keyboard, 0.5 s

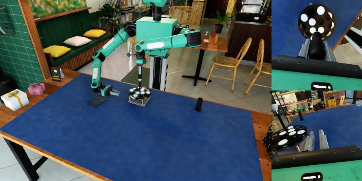R -148 788 1160, 92 2 -40, -40 0 -92, 14. L 33 638 1250, 0 100 0, 15 0 99, 35. Base. Camera 915, 0 55 84, 100 0 0

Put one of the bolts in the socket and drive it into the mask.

L> f7 x35
